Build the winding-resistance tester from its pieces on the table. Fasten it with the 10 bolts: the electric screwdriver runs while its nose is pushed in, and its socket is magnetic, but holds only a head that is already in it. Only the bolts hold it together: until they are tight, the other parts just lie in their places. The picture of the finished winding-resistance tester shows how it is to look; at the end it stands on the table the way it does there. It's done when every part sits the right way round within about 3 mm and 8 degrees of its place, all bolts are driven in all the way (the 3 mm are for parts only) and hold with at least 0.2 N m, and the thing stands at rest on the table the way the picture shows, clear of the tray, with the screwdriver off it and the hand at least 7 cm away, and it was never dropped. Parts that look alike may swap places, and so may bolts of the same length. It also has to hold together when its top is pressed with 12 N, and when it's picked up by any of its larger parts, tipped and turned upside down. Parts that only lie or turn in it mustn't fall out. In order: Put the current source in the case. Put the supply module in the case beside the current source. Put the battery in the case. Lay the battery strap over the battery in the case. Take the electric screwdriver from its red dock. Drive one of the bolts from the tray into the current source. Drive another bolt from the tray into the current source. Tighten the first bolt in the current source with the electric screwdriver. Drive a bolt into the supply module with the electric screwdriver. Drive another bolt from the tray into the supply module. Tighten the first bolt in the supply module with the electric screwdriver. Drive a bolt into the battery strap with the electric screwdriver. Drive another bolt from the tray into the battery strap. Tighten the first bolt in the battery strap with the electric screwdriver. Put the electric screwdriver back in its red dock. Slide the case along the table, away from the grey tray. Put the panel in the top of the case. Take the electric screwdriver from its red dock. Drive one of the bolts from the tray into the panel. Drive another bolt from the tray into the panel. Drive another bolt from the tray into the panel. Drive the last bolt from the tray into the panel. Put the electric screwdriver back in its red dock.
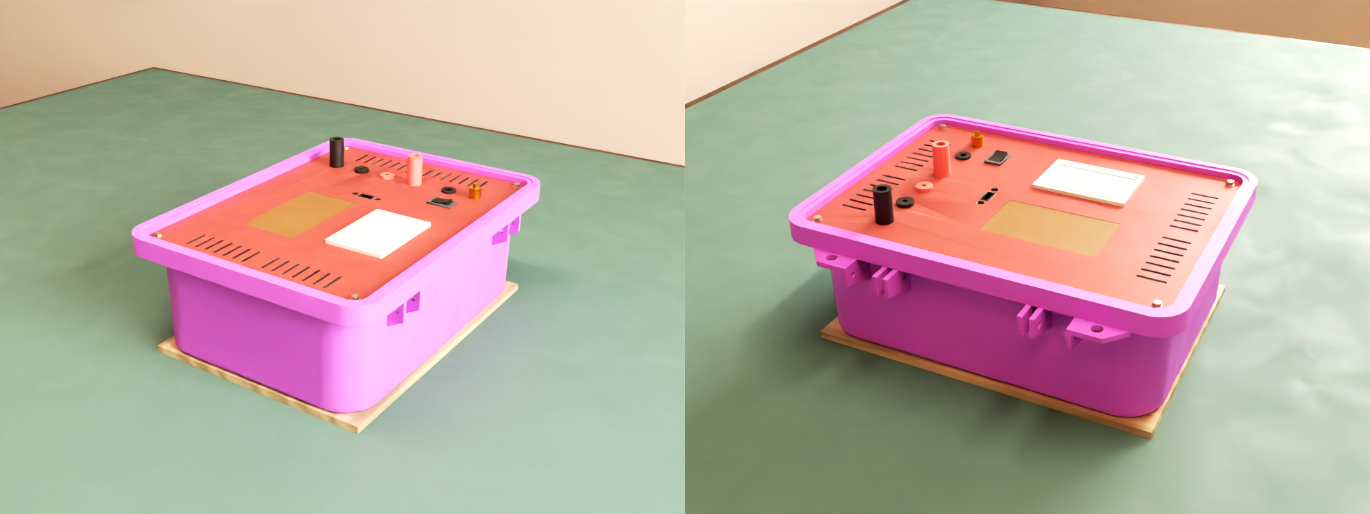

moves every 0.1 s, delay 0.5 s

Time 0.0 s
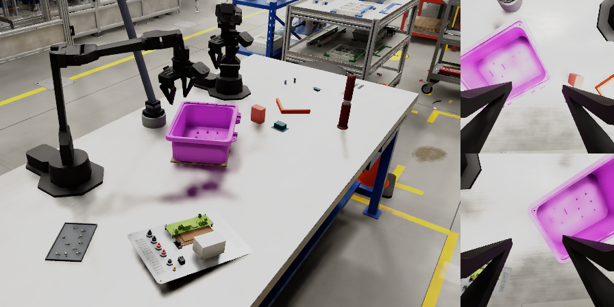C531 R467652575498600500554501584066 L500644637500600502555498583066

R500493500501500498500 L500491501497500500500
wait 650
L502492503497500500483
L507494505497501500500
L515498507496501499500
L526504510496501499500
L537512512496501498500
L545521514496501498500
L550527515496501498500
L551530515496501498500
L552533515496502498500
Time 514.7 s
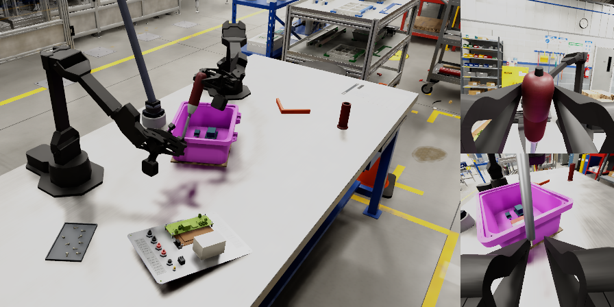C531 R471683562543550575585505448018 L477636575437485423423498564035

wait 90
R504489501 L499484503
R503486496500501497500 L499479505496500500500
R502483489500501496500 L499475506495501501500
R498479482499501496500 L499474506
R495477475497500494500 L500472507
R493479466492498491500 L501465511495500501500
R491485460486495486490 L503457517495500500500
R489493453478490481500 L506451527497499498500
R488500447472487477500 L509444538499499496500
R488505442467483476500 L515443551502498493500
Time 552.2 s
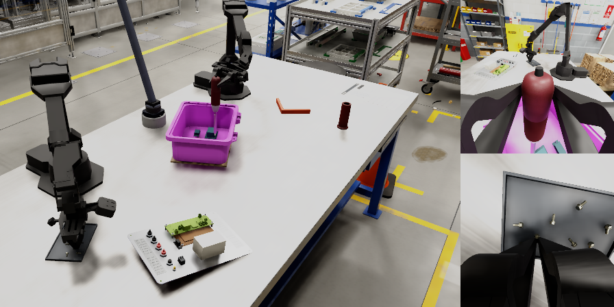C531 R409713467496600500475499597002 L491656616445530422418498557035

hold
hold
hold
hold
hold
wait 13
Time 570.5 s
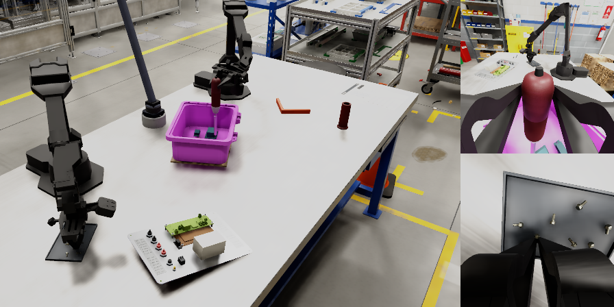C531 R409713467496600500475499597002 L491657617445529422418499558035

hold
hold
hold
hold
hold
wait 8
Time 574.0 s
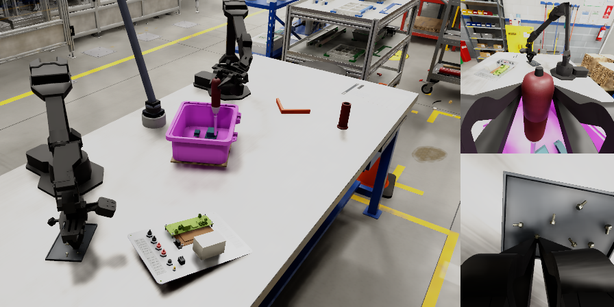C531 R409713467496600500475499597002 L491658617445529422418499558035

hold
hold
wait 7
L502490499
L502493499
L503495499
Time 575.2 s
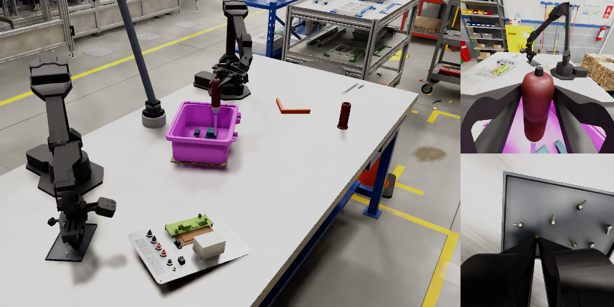C531 R409713467496600500475499597002 L491658617445529422418499558035

hold
hold
hold
L502489500
hold
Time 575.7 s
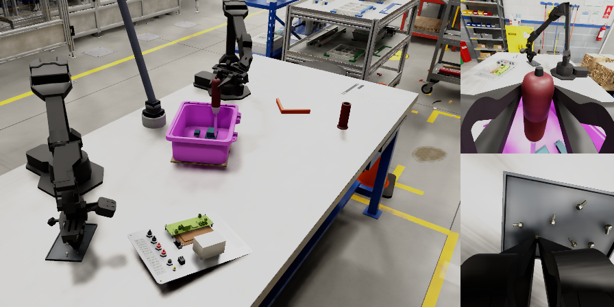C531 R409713467496600500475499597002 L491658617445528422418500558035

hold
hold
hold
L501487499
L501485499
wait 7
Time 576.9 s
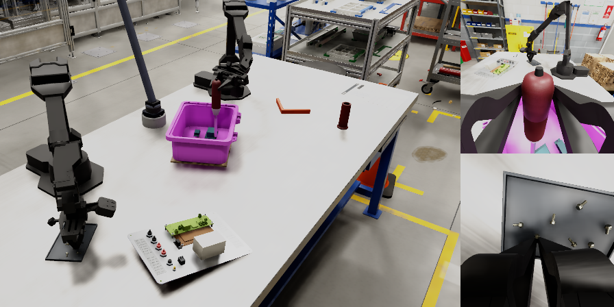C531 R409713467496600500475499597002 L491659617445529422418499558035

hold
hold
L502486498
L502487498
L503488498
hold
hold
L502488498
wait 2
L502488498
hold
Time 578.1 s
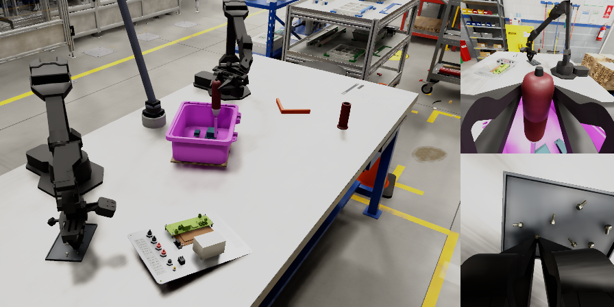C531 R409713467496600500475499597002 L491660617445529422418499558035

L502488497
L502487497
hold
hold
hold
hold
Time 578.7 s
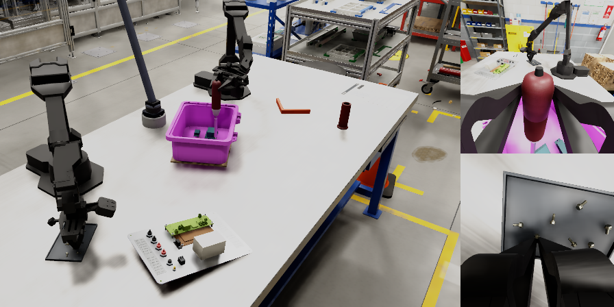C531 R409713467496600500475499597002 L491660617445529422418499558035

hold
hold
hold
hold
hold
L502487496
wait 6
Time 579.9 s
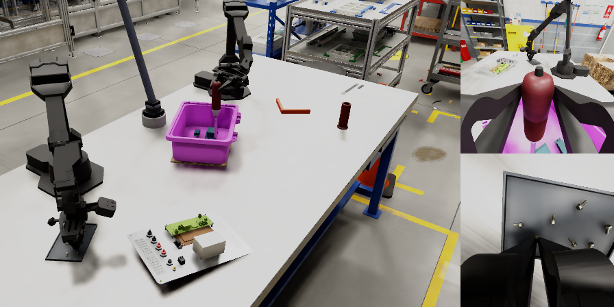C531 R409713467496600500475499597002 L491661616445529422418499558035

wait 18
L501486497
L502486498
L502486500
L502487501
L503487502
L503487503
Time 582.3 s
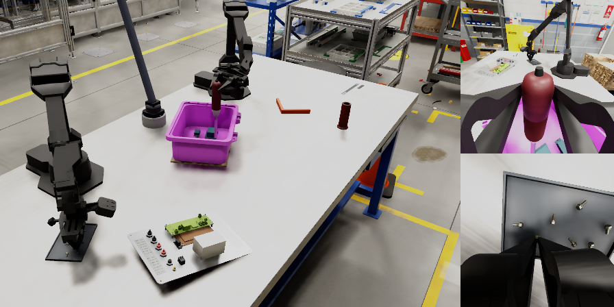C531 R409713467496600500475499597002 L491661616445529422418499558035

hold
hold
hold
L502487502
hold
hold
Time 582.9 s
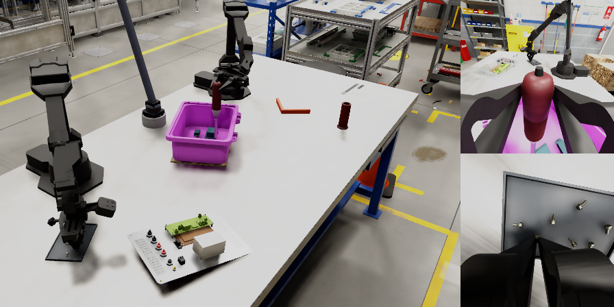C531 R409713467496600500475499597002 L491661616444528422418498557035

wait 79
L502488501
hold
L502489502
L502490502
L502491503
L502492503
L502493503
hold
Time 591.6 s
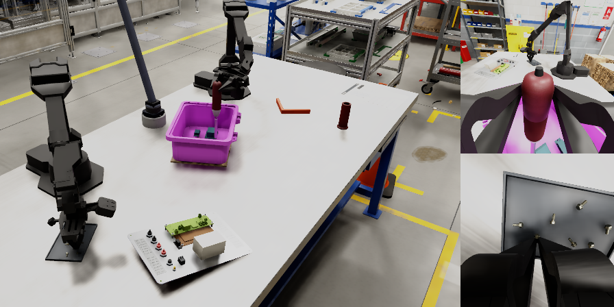C531 R409713467496600500475499597002 L491661617444528422418498558035

L502494503
L502495503
hold
L502496503
hold
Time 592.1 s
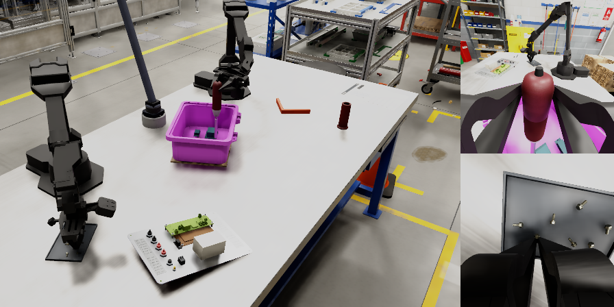C531 R409713467496600500475499597002 L492661617444527422418498557035

hold
hold
hold
hold
hold
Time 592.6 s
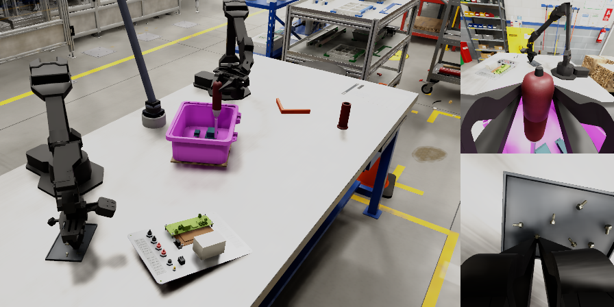C531 R409713467496600500475499597002 L492661618444527421418499557035

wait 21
L502496502
L502497502
L501498502
hold
L501499502
L500499502
hold
L500499502
hold
hold
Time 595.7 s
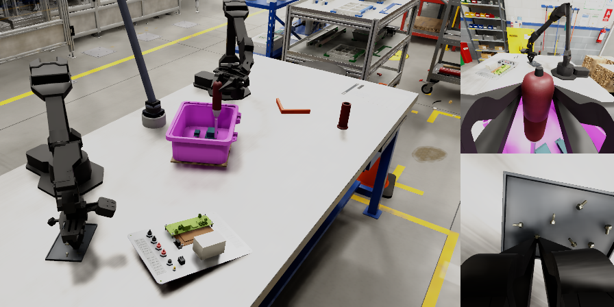C531 R409713467496600500475499597002 L492661618444526421418499557035

hold
hold
hold
hold
hold
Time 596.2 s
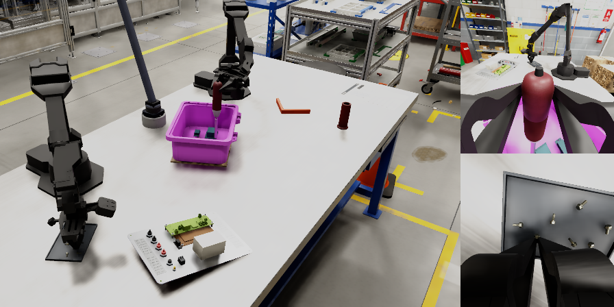C531 R409713467496600500475499597002 L492661618445526421418499557035

hold
hold
hold
hold
hold
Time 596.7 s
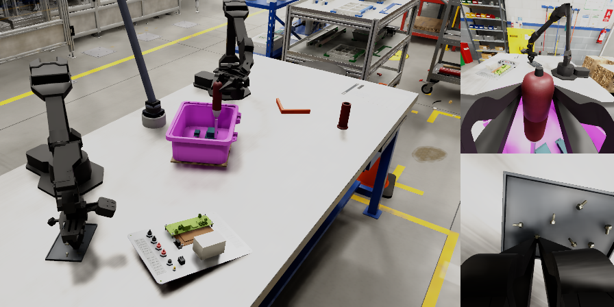C531 R409713467496600500475499597002 L492661618445526421418499557035

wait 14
L500497501
L499494499
L498491496
L498488493
L497486492
hold
hold
hold
hold
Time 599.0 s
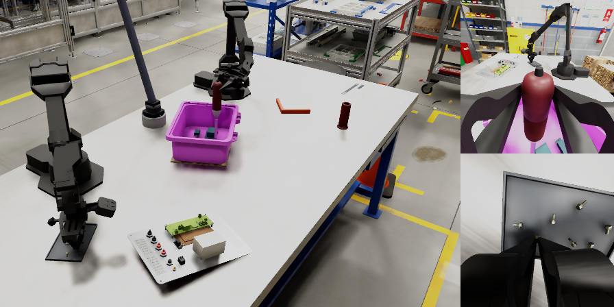C531 R409713467496600500475499597002 L492661618445526421418499557035

hold
hold
hold
hold
hold
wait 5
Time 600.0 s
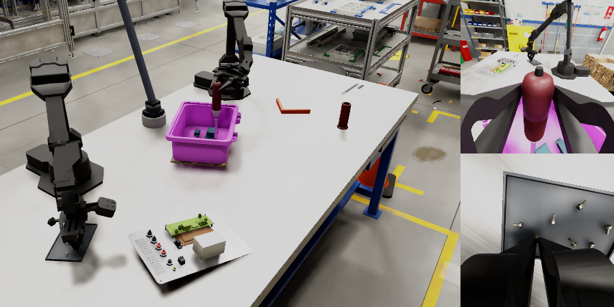C531 R409713467496600500475499597002 L491661617445528421418499557035

hold
hold
hold
hold
hold
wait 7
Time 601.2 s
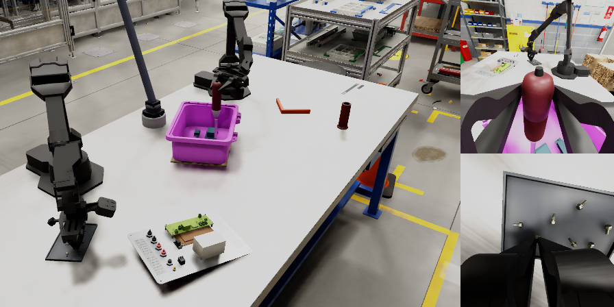C531 R409713467496600500475499597002 L491661617445528421418499557035

hold
hold
hold
hold
hold
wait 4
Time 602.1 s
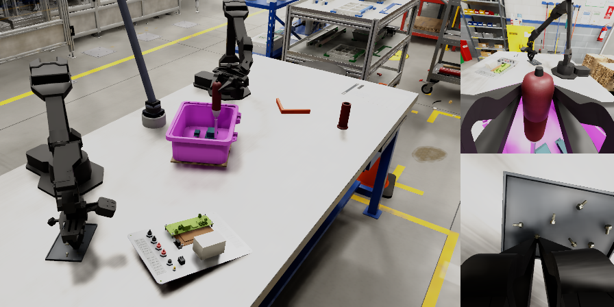C531 R409713467496600500475499597002 L491661617445528421418499557035

hold
hold
hold
hold
hold
hold
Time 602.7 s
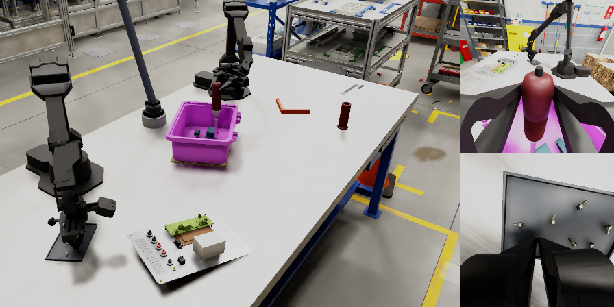C531 R409713467496600500475499597002 L491661617445528421418499557035

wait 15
R502497497 L499483497496501500500
R501489492497501499500 L499474497494500500500
R504481491496503498500 L499466498492500501500
R510477496497507496500 L499463498
R519474505499513494500 L500459498
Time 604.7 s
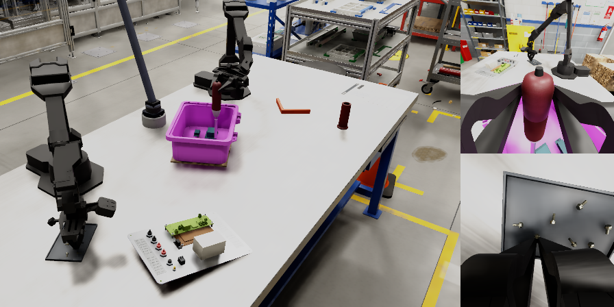C531 R409713467496600500475499597002 L491661617445528421418499557035

R529477520503521492500 L500454498
R539480533507528490500 L500446498491499501500
R547482543510533489500 L501440498
R550484550513537489500 L501433498
R550485553515538490500 L502422499493499499500
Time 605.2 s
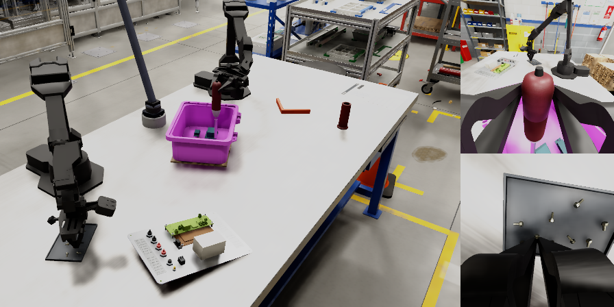C531 R410711467496600500479499598002 L491661617445529422418499557035

R550485555517539491500 L502416497492499500500
R548484557520538493500 L500419491491500500500
R546483558522537495500 L496428482489501502500
R544483558524536497500 L490437470486503504500
R542483559525535500500 L484450457484505507500
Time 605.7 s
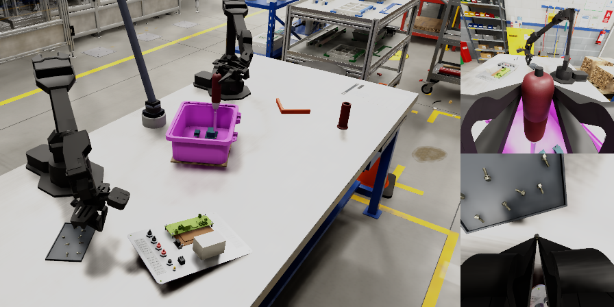C531 R425707480511599512521486597002 L491651616445527421418497557035

R540483561526534502500 L479464447482506509500
R538482564528533505500 L477474442481506510500
R536482566529532507500 L477482440481505512500
R533483567530531510500 L478489441482504512500
R530486568531530513500 L480494447484503512500
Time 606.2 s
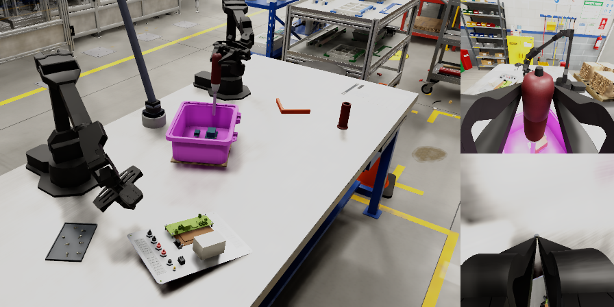C531 R443703501528591530565459564002 L491631609444520419418499557035

R527487569533528517500 L483497456486502510500
R524487570533527519500 L486494469488502509500
R521487569533525521500 L490488480
R518486566531523521500
R516483558527519519500
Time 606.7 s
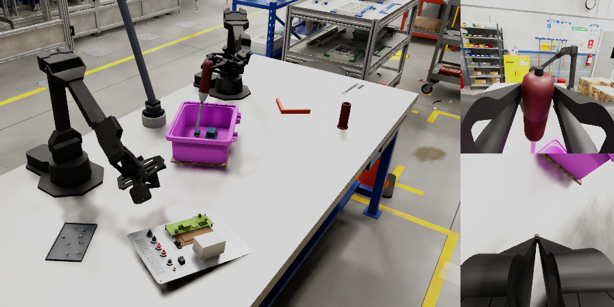C531 R458699525537579549588453509002 L483631586438499421421500562035

R514478545521514513500 L497472502493501502500
R512475531514509507500 L497471504
R509478518 L498468506493500501500
R507480509 L499466507
L499466507
